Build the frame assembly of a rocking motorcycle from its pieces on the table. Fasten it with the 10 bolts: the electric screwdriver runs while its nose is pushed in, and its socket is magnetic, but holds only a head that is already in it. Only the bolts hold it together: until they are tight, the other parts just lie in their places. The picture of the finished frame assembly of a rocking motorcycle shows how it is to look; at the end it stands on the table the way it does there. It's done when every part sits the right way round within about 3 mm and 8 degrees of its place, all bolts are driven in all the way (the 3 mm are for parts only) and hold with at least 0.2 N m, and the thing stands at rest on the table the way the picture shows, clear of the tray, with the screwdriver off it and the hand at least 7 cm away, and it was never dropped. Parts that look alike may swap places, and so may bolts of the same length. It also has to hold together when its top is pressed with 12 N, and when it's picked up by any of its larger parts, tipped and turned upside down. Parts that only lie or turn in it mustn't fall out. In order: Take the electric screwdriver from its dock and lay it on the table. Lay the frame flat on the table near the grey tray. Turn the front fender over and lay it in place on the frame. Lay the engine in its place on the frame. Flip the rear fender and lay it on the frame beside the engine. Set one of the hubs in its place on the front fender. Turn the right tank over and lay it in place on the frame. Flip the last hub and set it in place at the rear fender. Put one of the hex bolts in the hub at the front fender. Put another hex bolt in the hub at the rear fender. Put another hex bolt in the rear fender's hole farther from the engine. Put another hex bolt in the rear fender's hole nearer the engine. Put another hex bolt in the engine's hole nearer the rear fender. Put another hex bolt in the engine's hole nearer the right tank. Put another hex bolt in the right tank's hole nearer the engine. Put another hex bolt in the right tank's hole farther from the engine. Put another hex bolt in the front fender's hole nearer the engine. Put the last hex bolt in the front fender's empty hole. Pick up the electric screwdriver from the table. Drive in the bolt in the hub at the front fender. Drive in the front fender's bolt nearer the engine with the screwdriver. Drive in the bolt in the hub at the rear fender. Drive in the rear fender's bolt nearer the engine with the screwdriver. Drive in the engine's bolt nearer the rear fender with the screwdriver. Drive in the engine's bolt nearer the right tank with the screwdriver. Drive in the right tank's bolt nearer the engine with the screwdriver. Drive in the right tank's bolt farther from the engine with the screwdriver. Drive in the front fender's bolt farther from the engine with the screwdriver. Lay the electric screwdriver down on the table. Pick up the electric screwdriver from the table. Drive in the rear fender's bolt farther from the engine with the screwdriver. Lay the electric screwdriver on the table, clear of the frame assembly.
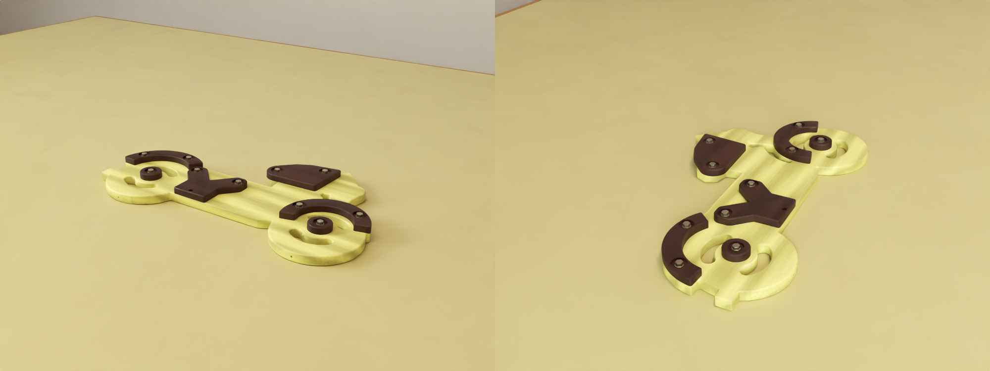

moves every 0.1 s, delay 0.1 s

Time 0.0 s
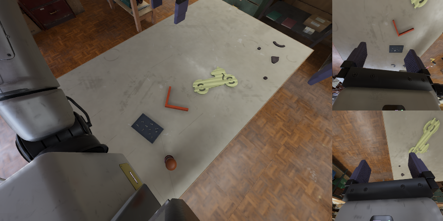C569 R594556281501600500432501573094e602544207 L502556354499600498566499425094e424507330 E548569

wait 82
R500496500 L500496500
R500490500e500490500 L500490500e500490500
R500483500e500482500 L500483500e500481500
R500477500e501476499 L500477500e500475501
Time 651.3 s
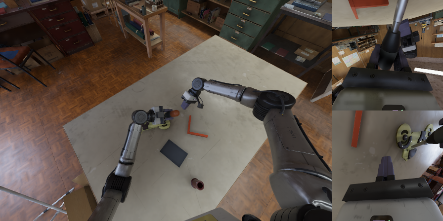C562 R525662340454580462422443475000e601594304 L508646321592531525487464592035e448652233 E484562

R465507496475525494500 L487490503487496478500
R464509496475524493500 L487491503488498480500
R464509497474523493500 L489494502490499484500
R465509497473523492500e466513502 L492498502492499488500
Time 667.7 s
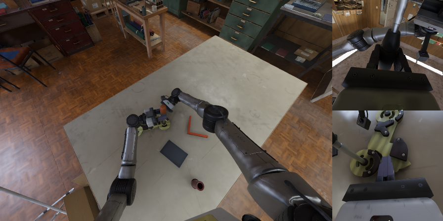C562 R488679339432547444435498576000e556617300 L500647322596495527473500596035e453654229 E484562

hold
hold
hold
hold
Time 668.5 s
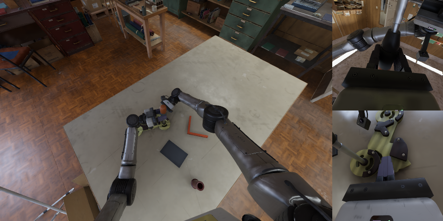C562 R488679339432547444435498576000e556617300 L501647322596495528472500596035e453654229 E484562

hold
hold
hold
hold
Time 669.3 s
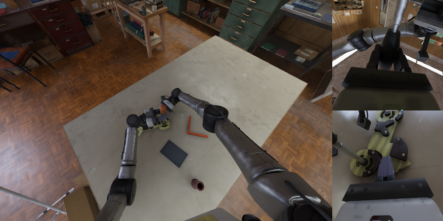C562 R488679339432547444435498576000e556617300 L501647322596495528472500596035e453654229 E484562

hold
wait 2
L500502499
L500499499
L500495499
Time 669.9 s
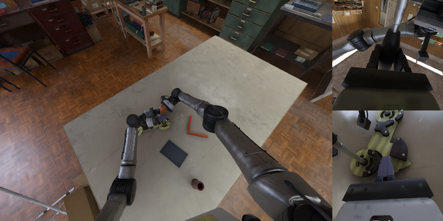C562 R488679339432547444435498576000e556617300 L501647323596495527473500596035e453654229 E484562

L500490499
L497485500
L490486502
L483492503
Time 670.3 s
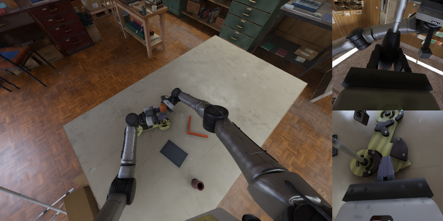C562 R488679338432547444435498576000e556617300 L500643323596496528472500596035e452653230 E484562

L480497504
L482503504500499500500
L490506502
L498507499
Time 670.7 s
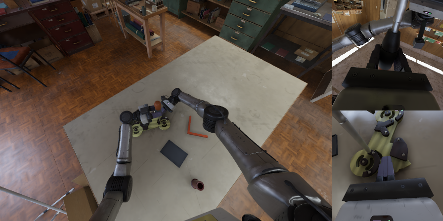C562 R488679339432547444435498576000e556617300 L493642325596496528472500596035e448652231 E484562

L501504498
hold
hold
hold
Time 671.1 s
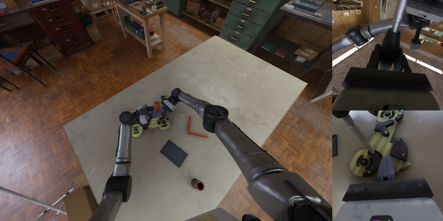C562 R488679339432547444436498576000e556617300 L492643325596496528472500596035e448652231 E484562

hold
hold
hold
hold
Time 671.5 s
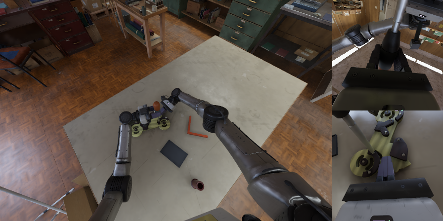C562 R488679339432547444435498576000e556617300 L492643325596496528472500596035e448652231 E484562

hold
hold
hold
hold
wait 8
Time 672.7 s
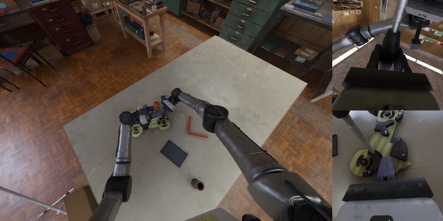C562 R488679339432547444436498576000e556617300 L492643325596496528472500596035e448652231 E484562

hold
hold
hold
hold
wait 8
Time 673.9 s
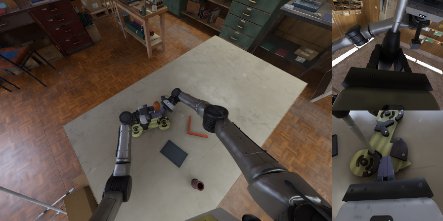C562 R488679339432547444436498576000e556617300 L492643325596496528472500596035e448652231 E484562

hold
hold
hold
hold
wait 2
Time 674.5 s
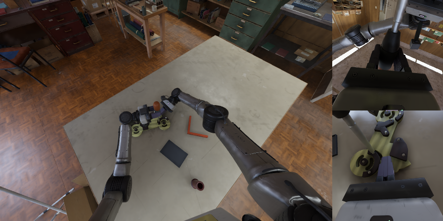C562 R488679339432547444436498576000e556617300 L492643325596496528472500596035e448652231 E484562

hold
hold
L500501498
L500503497
L500505497500500499500
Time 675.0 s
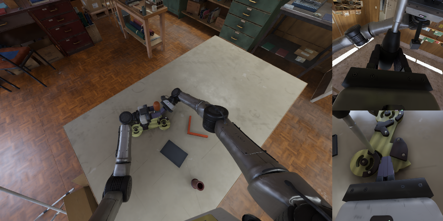C562 R488679339432547444435498576000e556617300 L492644325596496528472500596035e448652231 E484562

L500505498
L500503498
L500502498
L501503497
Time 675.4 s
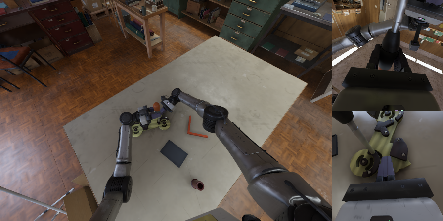C562 R488679339432547444435498576000e556617300 L492645325596495528472500596035e448653231 E484562

hold
L501504497
L501505497
L501505497
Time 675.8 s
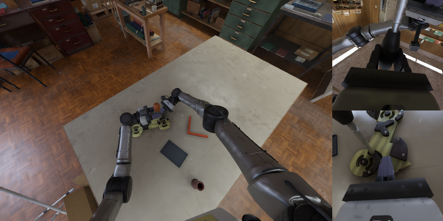C562 R488679339432547444435498576000e556617300 L492646325596495528472500596035e449653230 E484562

L501504498
L500504499
hold
hold
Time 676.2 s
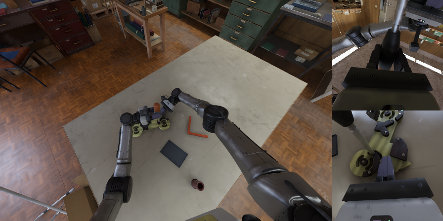C562 R488679339432547444436498576000e556617300 L492646325596495528472501596035e449653231 E484562

L500503499
L500503498
hold
L500503497
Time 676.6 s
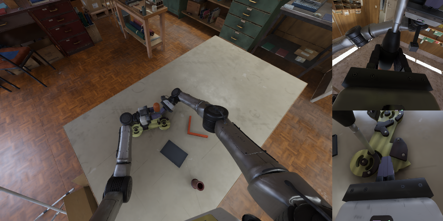C562 R488679339432547444436498576000e556617300 L492646325596495528472500596035e448653231 E484562

L501504497
hold
L501505498
hold
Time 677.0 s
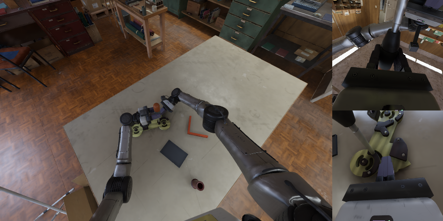C562 R488679339432547444435498576000e556617300 L492646325596495528472500596035e449653230 E484562

hold
hold
hold
hold
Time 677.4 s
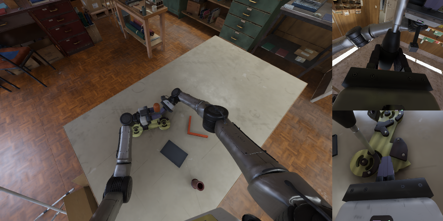C562 R488679339432547444435498576000e556617300 L492647325596495528472500596035e449653230 E484562

hold
hold
hold
L501504498
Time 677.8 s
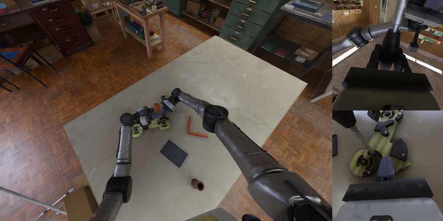C562 R488679339432547444435498576000e556617300 L492647325596495528472500596035e449653230 E484562

hold
hold
hold
hold
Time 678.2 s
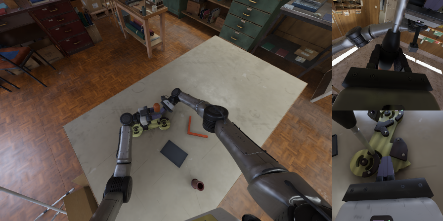C562 R488679339432548444435498576000e556617300 L492647325596495528472500596035e449653230 E484562

hold
hold
hold
hold
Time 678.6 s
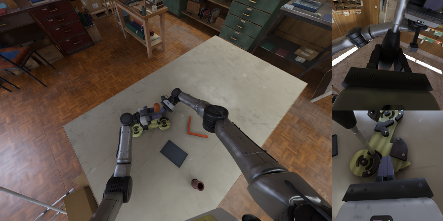C562 R488679339432548444435498576000e556617300 L492647325596495528472500596035e449653230 E484562

L500504497
hold
hold
L501504498
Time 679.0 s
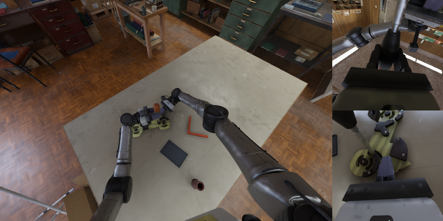C562 R488679339432547444435498576000e556617300 L492647325596495528472500596035e449653230 E484562

hold
hold
hold
hold
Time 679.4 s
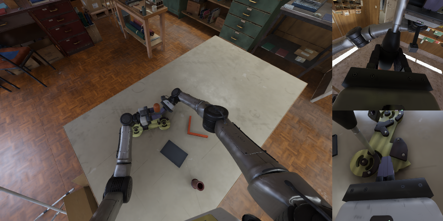C562 R488679339432548444435498576000e556617300 L492647325596495528472500596035e449653230 E484562

hold
hold
L500504498
hold
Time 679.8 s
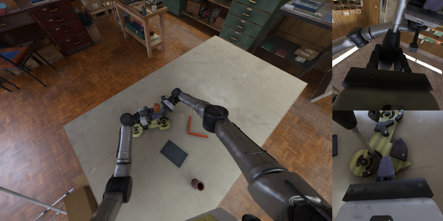C562 R488679339432548444435498576000e556617300 L492647325596495528472500596035e449653230 E484562

hold
hold
hold
hold
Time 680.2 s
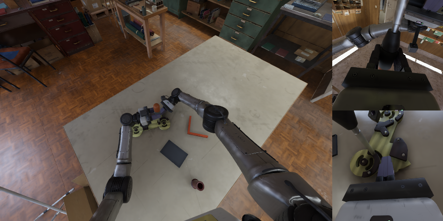C562 R488679339432547444436498576000e556617300 L492647325596495528472500596035e449653230 E484562

hold
hold
L500504497
hold
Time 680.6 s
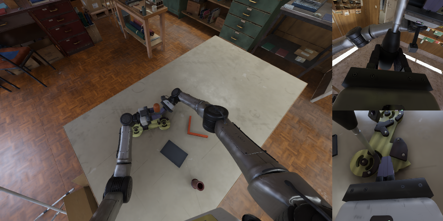C562 R488679339432548444436498576000e556617300 L492647325596495528472500596035e449653230 E484562

hold
hold
hold
hold
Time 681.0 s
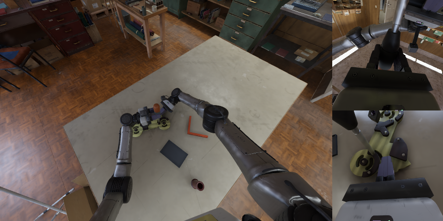C562 R488679339432548444435498576000e556617300 L492647325596494528472500596035e449653230 E484562

hold
hold
hold
hold
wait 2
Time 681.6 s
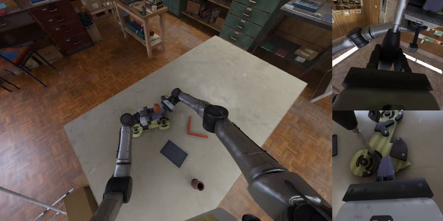C562 R488679339432548444435498576000e556617300 L492647325596494528472500596035e449653230 E484562

hold
hold
hold
hold
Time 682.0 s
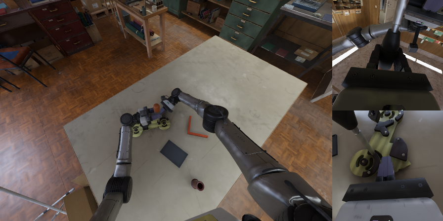C562 R488679339432548444435498576000e556617300 L492647325596494528472500596035e449653230 E484562

hold
hold
hold
hold
L500502498
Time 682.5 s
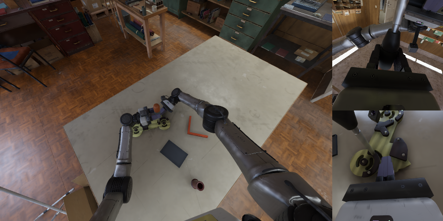C562 R488679339432548444435498576000e556617300 L492647325596494528472500596035e449653230 E484562

L500499498
L501494498
L501490498
L501485499
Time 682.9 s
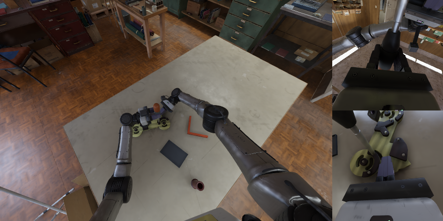C562 R488679339432547444436498576000e556617300 L492647325596495528471500596035e448653230 E484562

L500487499
R501508496 L499492498
R501505498 L496497496
R500498499 L491500495
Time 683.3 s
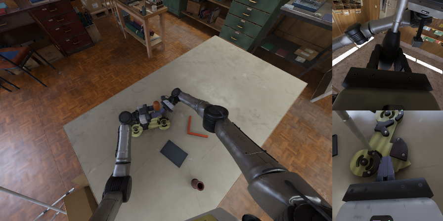C562 R488679339432548444435498576000e556617300 L492641325596495528472500596035e448652231 E484562

R499490501 L485500494
R498482502506498503500 L480500492
R499478501514495508500 L475499491
R501484497522491512500 L472499490
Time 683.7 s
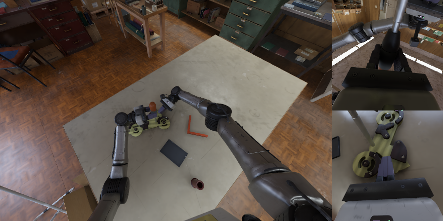C562 R488675339433549445435495576000e560615302 L486641322596495528472500596035e445653229 E484562

R500493495527489515500 L471499488
R499500495529487516500 L469500487
R499502495530486515500 L467500487
R499501496531486514500e518501497 L467500489
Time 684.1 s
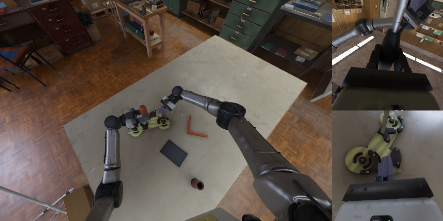C562 R487671337430554453429457556000e573614302 L473641317596495528472500596035e437654225 E484562

R499500496531486513500 L468500490
R500501496531485512500 L470500491
R500501495531485512500 L474500491
R500501495531485511500 L481502493
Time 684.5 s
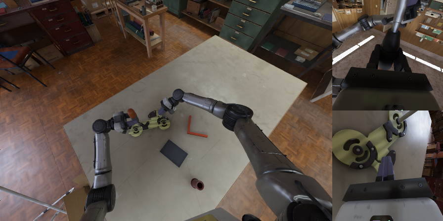C562 R487670335428560465433427513000e580615301 L460641313596495528472500596035e430654221 E484562

R501501495531484509500e514502496 L488504495
R500500496531484508500 L494506498
R499500497531484507500 L497505500
R499501496532483506500 L499503500
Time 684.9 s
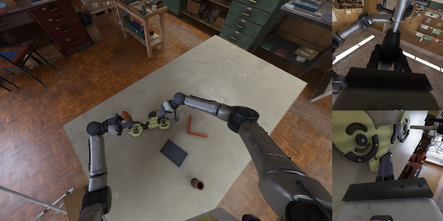C562 R487670332426563478449425457000e588617298 L454643310596495528472500596035e427654219 E484562

R500501496532483505500e510499497 L500501500
R500501496531483505500
R500500497531483504500
R500501496532483502500
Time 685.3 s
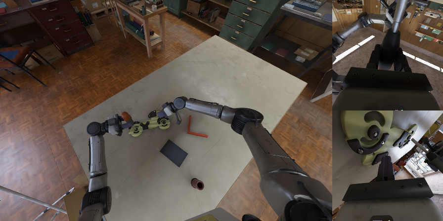C562 R487671329425565489471453417000e591617296 L453644310596495528472500596035e427654219 E484562

R500501495532482500500e507495501
R500501495531482499500
R500499497531482499500
R500500497531482499500
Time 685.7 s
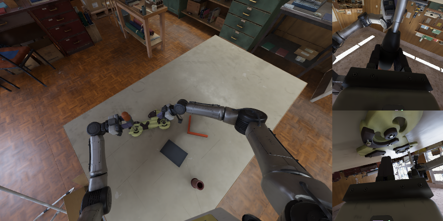C562 R488672327426567500492491401000e594616297 L453644310596495528472500596035e427654219 E484562

R500500496531482498500
R499500495531482496500
R499500495530482494500
R500500496530482493500
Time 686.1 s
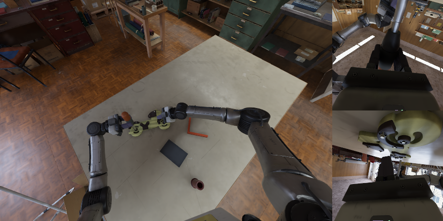C562 R488673325427567511520537409000e596615297 L453644310596495528472500596035e427654219 E484562

R500500496530482493500
R500500496530482492500
R500501496530481491500
R500500496530481490500
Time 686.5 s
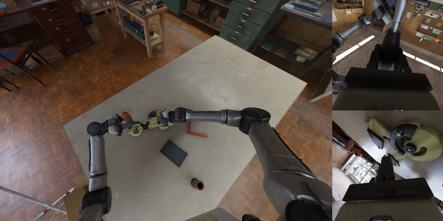C562 R489673324430567523549570448000e596615296 L453644310596495528472500596035e427654219 E484562

R500499497529482489500
R500500497529482488500
R500500496529482487500
R500500496528483486500
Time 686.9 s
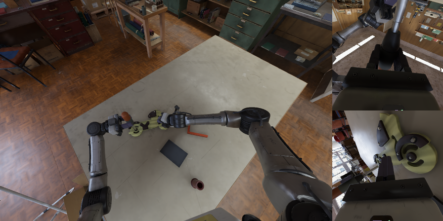C562 R489673323433567533568573490000e596614297 L453644310596495528472500596035e427654219 E484562

R500499496527483485500
R500499495527483484500
R499499495527482483500
R499501495527483483500
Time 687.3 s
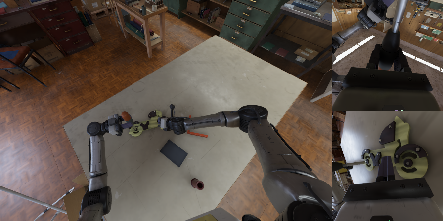C562 R490673322438565543578551536000e594612299 L453644310596495528472500596035e427654219 E484562

R500501496526484482500
R501504496522486483500e486491509
R500508498516489487500
R500513499510494492500
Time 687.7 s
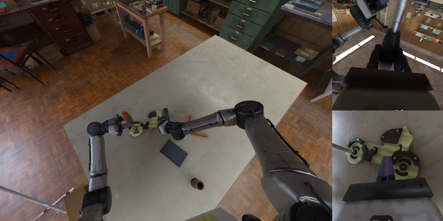C562 R490673321443563553574511567000e589609302 L454644310596495528472500596035e427654219 E484562

R500514499
R500511499
R500504501500500500500
R500500501
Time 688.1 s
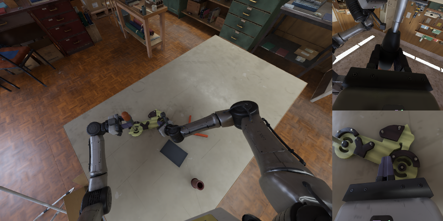C562 R490678320444562556570500571000e586611302 L453644310596495528472500596035e427654219 E484562

hold
hold
hold
hold
hold
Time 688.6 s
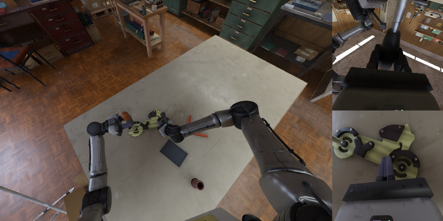C562 R490678320444562556570500571000e586611302 L453644310596495528472500596035e427654219 E484562

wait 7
R500501500
R500504501
R500506500
R500507499
R501508498
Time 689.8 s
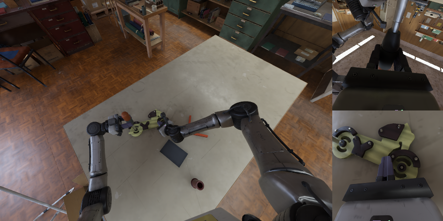C562 R490679321444562556570500571000e586612301 L453644310596495528472500596035e427654219 E484562

R502509499
R502511498
hold
hold
